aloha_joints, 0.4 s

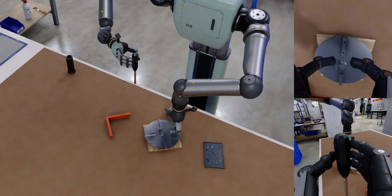R joints 32 103 -91 125 23 54 142, 318 -256 291, 30 95 -5, 95 -30 0, 23, tips 0 -21 145, 23 20 146, 0 20 146, -23 19 147. L joints 80 21 -104 101 -72 -8 27, 434 49 81, -7 -6 -100, 77 63 -10, 26, tips 0 22 129, 23 -103 129, 0 -21 130, -23 -101 131. Torso joints 784. Base. Camera 1500 442 1477, -61 -32 -73, -48 87 2
[1.393, 0.369, -1.815, 1.757, -1.248, -0.139, 0.477, 0.20, 0.000, 0.022, 0.129, 0.023, -0.103, 0.129, 0.000, -0.021, 0.130, -0.023, -0.101, 0.131, 0.558, 1.796, -1.589, 2.180, 0.398, 0.943, 2.471, 0.18, 0.000, -0.021, 0.145, 0.023, 0.020, 0.146, 0.000, 0.020, 0.146, -0.023, 0.019, 0.147, 0.784, 0.000, 0.000, 0.000]

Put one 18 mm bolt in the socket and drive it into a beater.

[1.393, 0.367, -1.815, 1.756, -1.250, -0.139, 0.480, 0.21, 0.000, 0.023, 0.129, 0.023, -0.102, 0.129, 0.000, -0.021, 0.130, -0.023, -0.104, 0.128, 0.558, 1.797, -1.590, 2.178, 0.401, 0.946, 2.472, 0.06, 0.000, 0.005, 0.133, 0.023, 0.005, 0.141, 0.000, 0.005, 0.141, -0.023, 0.003, 0.141, 0.784, 0.001, 0.078, 0.002]
